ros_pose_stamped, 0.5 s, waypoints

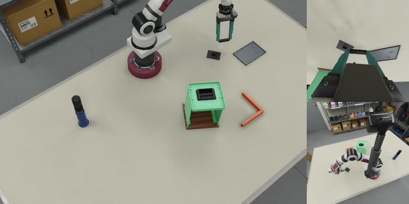R 145 394 830, 32 -16 -93, 41 91 -1, 54. Camera 899 -643 2135, -43 33 -84, 61 79 0
pose: {position: {x: 0.1446, y: 0.3943, z: 0.8296}, orientation: {x: 0.204, y: 0.962, z: -0.045, w: 0.176}}
gripper: {position: 0.0539}

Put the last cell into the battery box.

pose: {position: {x: 0.2339, y: 0.2521, z: 0.9361}, orientation: {x: 0.246, y: 0.959, z: -0.097, w: 0.102}}
gripper: {position: 0.0439}
